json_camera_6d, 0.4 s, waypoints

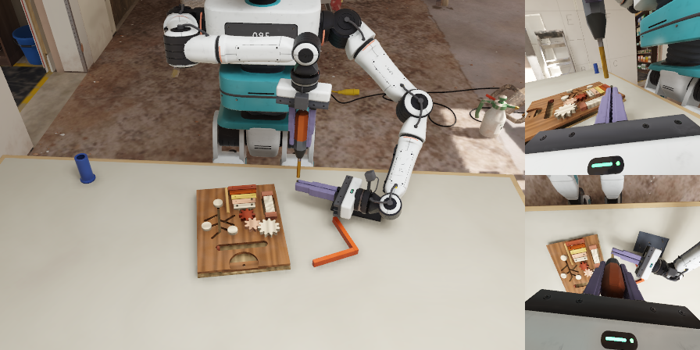R 101 -93 1208, 0 75 66, 97 15 -17, 33. L 110 31 1323, -92 -21 34, 40 -60 69, 2. Base. Camera 975, 0 -75 -66
{"right": {"position": [0.101, -0.093, 1.208], "rotation": [0.229, -0.641, 0.732, 0.973, 0.150, -0.173], "gripper": 0.033}, "left": {"position": [0.110, 0.031, 1.323], "rotation": [-0.057, -0.767, -0.639, 0.398, -0.604, 0.690], "gripper": 0.002}, "base": [0.000, 0.000, 0.000]}

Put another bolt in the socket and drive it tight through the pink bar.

{"right": {"position": [0.101, -0.087, 1.221], "rotation": [0.229, -0.641, 0.732, 0.973, 0.150, -0.174], "gripper": 0.023}, "left": {"position": [0.110, 0.031, 1.323], "rotation": [-0.057, -0.767, -0.639, 0.398, -0.604, 0.691], "gripper": 0.005}, "base": [0.000, 0.000, 0.000]}
